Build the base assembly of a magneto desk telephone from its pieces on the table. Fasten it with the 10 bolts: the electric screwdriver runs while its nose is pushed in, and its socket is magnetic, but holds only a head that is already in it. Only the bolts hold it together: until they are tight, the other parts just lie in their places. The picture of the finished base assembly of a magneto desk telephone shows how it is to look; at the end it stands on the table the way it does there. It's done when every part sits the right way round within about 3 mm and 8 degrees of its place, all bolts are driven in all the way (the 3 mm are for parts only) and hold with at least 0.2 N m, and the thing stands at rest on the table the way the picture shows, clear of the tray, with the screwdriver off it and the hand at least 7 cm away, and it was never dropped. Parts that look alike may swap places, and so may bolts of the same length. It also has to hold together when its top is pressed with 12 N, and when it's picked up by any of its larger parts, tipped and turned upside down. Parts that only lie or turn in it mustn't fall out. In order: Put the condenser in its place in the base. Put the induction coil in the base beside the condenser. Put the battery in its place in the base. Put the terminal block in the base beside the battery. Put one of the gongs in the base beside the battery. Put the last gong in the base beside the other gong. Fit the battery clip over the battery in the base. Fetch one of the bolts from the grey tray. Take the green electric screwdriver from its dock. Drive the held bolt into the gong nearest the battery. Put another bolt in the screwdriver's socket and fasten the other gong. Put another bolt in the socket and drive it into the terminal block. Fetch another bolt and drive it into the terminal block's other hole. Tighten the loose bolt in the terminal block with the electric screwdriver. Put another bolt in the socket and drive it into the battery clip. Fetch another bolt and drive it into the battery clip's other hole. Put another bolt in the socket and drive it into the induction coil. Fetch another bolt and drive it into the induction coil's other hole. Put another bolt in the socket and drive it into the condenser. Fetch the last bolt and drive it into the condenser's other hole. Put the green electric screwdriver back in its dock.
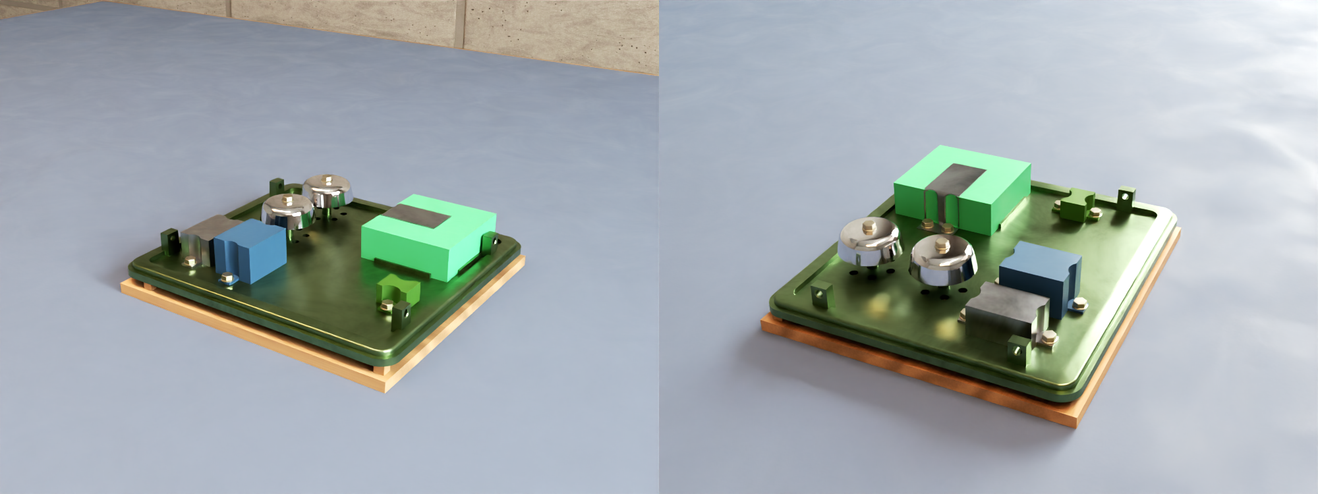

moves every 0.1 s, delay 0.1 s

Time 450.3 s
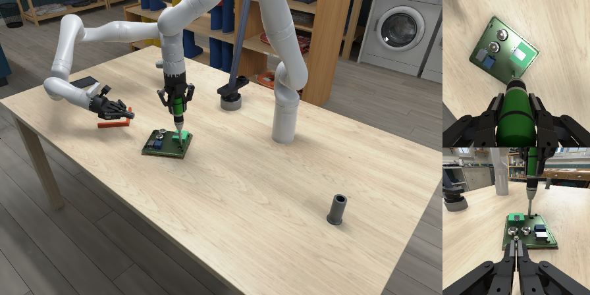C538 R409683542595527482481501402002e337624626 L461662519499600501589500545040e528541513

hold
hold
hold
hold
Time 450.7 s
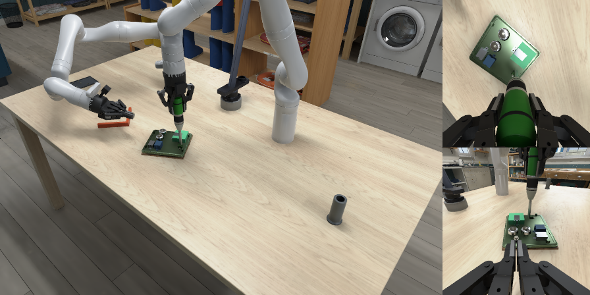C538 R409683542595527482481501402002e337624626 L461662519499600501588500548040e528541514

hold
hold
hold
hold
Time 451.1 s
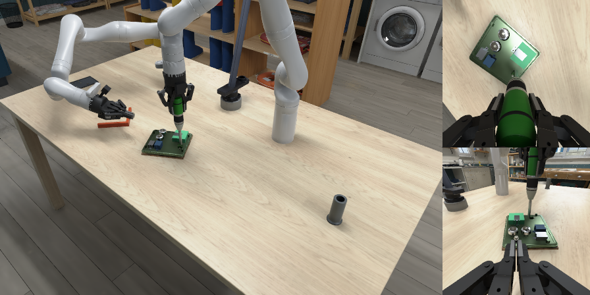C538 R409683542595527482481501402002e337624626 L461662519499600501588500548040e528541514

hold
hold
hold
hold
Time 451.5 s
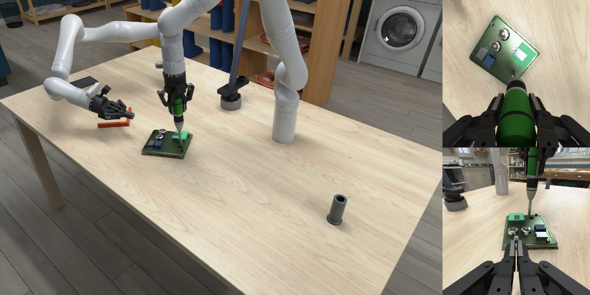C538 R409683542595526482481501402002e337624626 L461662519499600501588500548040e528541514

hold
hold
hold
hold
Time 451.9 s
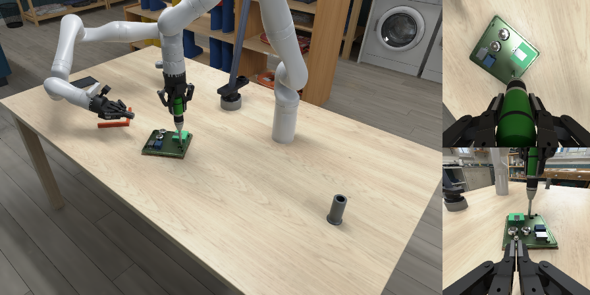C538 R409683542595526482481501402002e337624626 L461662519499600501588500548040e528541514

hold
hold
hold
hold
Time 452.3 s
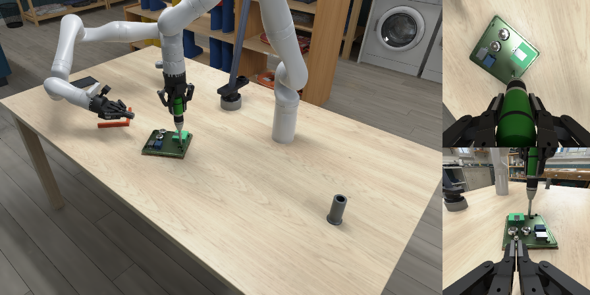C538 R409683542595527482481501402002e337624626 L461662519499600501588500548040e528541514

hold
hold
hold
hold
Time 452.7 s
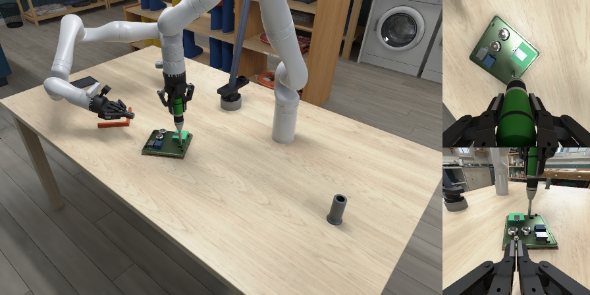C538 R409683542595527482481501402002e337624626 L461662519499600501588500548040e528541514

hold
hold
hold
hold
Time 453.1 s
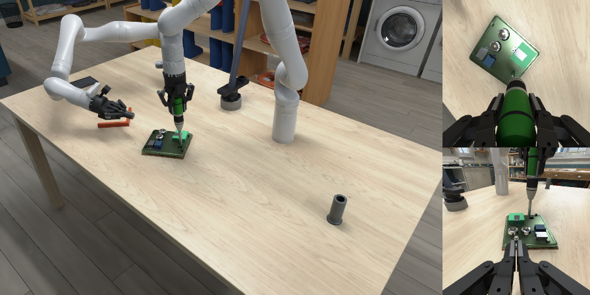C538 R409683542595527482481501402002e337624626 L461662519499600501588500548040e528541514

L500502500
L500504500
L500505500
L501505500
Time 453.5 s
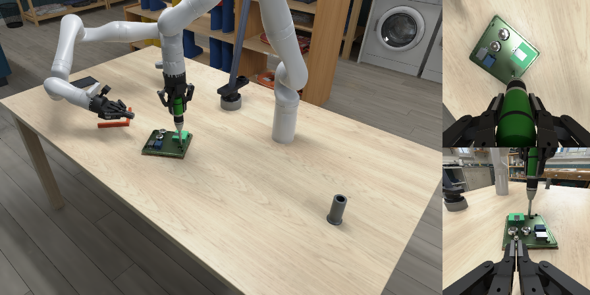C538 R409683542595527482481501402002e337624626 L461663519500600501588500548040e528541513

hold
hold
hold
hold
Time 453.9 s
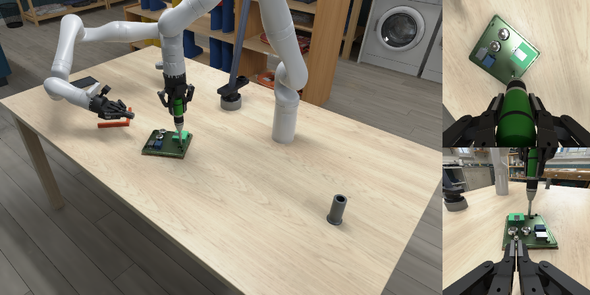C538 R409683542595527482481501402002e337624626 L461663519499600501588500548040e528541513

L500503500
hold
hold
hold
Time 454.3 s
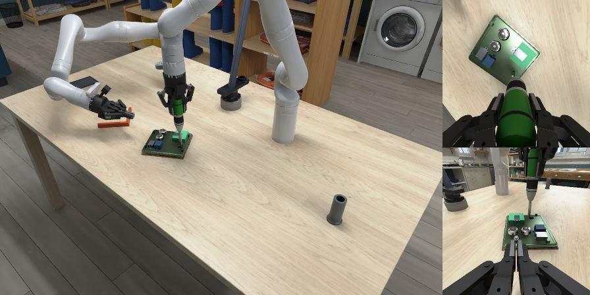C538 R409683542595527482481501402002e337624626 L461663519500600501588500548040e527541513

L500504500
hold
hold
hold
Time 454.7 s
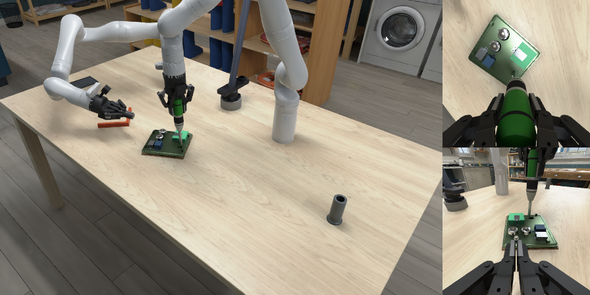C538 R409683542595527482481501402002e337624626 L461663519500600501588500548040e527541513

hold
hold
hold
hold
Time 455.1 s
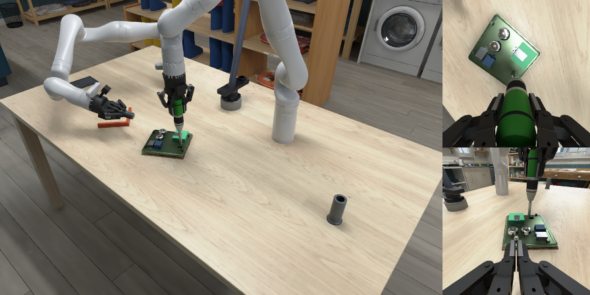C538 R409683542595527482481501402002e337624626 L461663519500600501587500549040e527541513

hold
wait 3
L501502500
L501500500
L501499500
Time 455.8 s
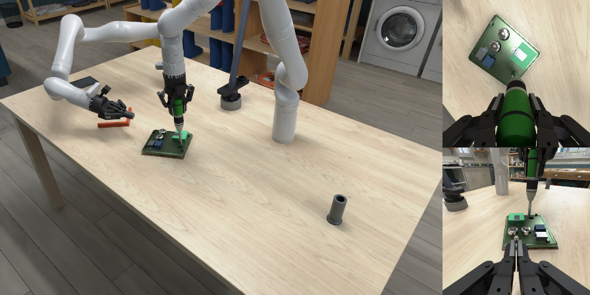C538 R409683542595527482481501402002e337624626 L461663519499600501588500548040e527541513

L500499500
hold
hold
hold
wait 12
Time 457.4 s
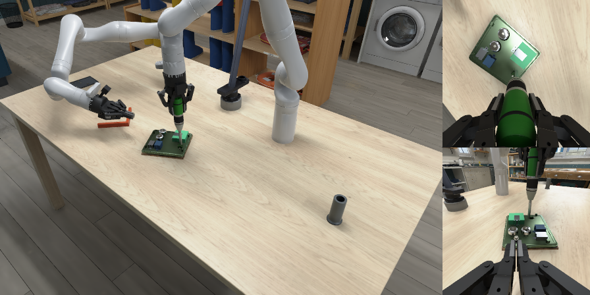C538 R409683542595527482481501402002e337624626 L461663519499600501588500548040e528541513

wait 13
L500500500500499500500
L500500500500497500500
L500499500500496500500
hold
L500498500500499500500
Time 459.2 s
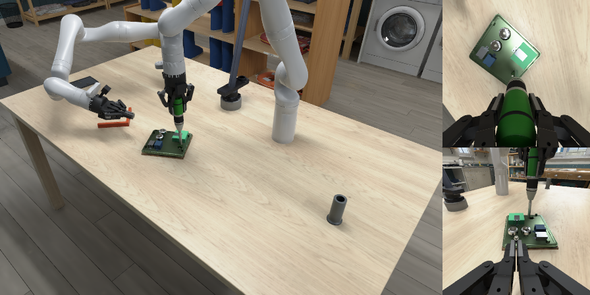C538 R409683542595526482481501402002e337624626 L461663519499600501586500551040e528541514

L500497500
L500496500
L500494500
L500492500
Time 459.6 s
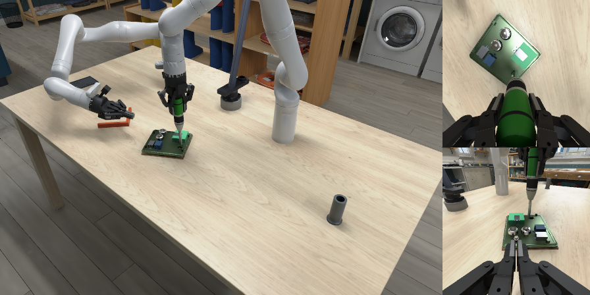C538 R409683542595526482481501402002e337624626 L461662519499600501586500552040e528541514

L500492500
L500490500
L499486500
L499483500
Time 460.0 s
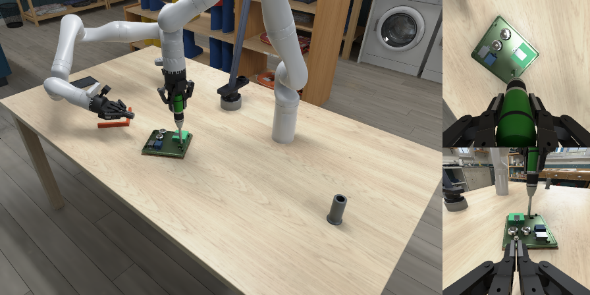C538 R409683542595526482481501402002e337624626 L461659519499600501586500551040e529540515

L500483500
L500485500
L500492500
hold
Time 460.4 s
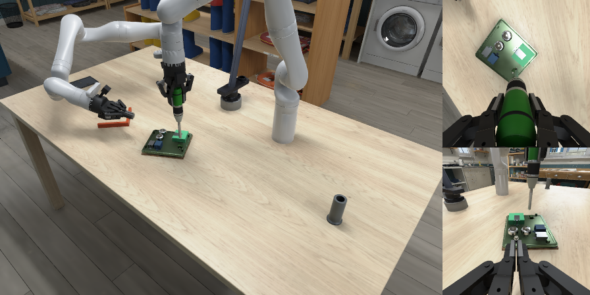C538 R409683542595526482481501402002e337624626 L461653519499600501586500552040e532539516

hold
hold
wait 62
L497497501500499500500
L491495503500497500500
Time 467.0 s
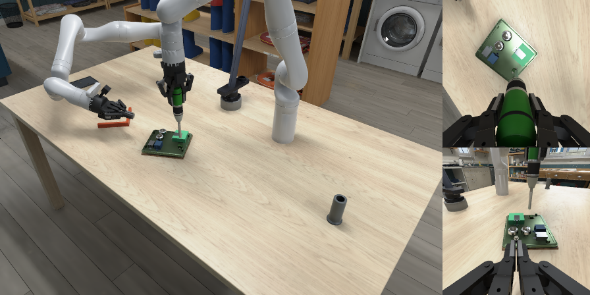C538 R409683542595527482481501402002e337624626 L461653519499600501586500552040e532539516

L483492507500495500500
L476489511500494499500
L468485515499492500500
L463483518499490500500
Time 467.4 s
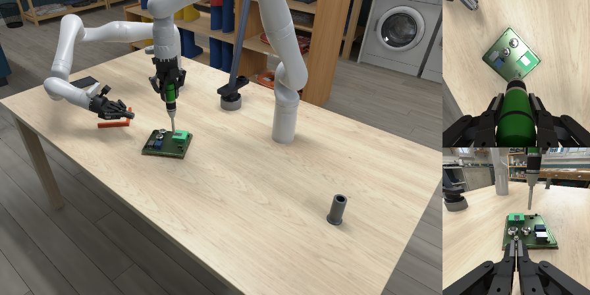C538 R409683542595527482481501402002e337624626 L453649522500600501581500558040e527540516

L461482519500489500500
L460482519500489500500
L460482519500489500500
L462483519500489501500
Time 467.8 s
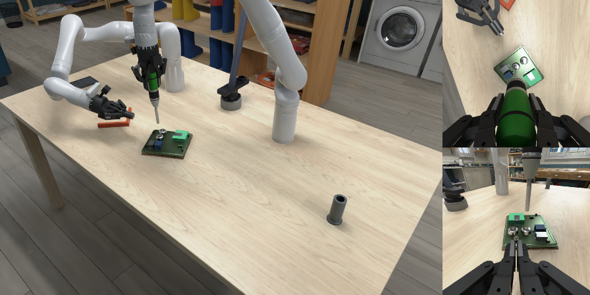C538 R409683542595527482481501402002e337624626 L436642530500600500571500571040e514546519

L464484517500490501500
L466484516499491501500
L469486515499491500500
L472489514500492500500
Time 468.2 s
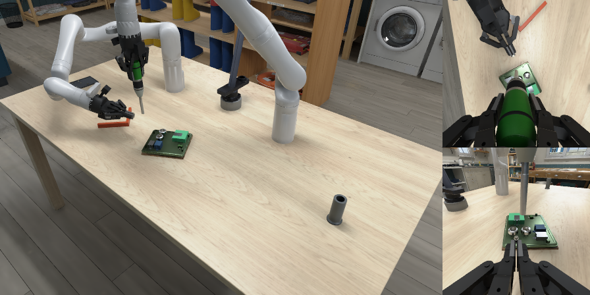C538 R409683542595527482481501402002e337624626 L421635537500600500560500580040e501554524

L478496510500494501500
L484504507500496501500
L490508504
L495510501500499500500
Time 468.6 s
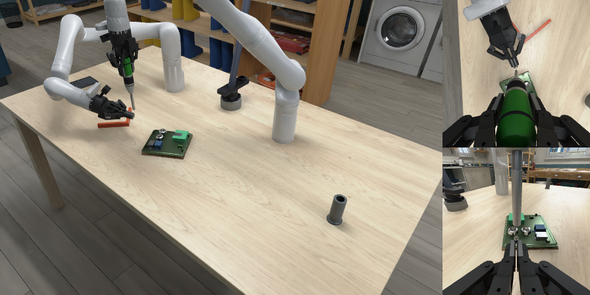C538 R409683542595527482481501402002e337624626 L413635542500600500553500585040e491561529

L499506500
R500499500
L500499500
hold
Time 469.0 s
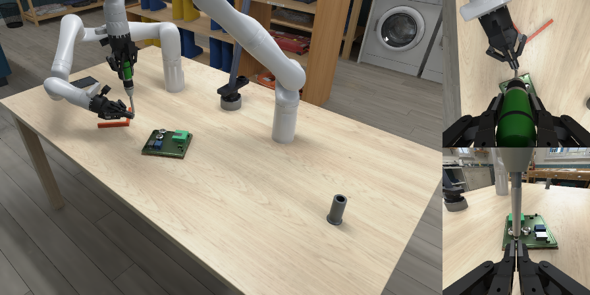C538 R409682542595526482481501402002e337624626 L412638542500600500552500585040e490563529

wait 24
L500499500
L500500500
L499501500
hold
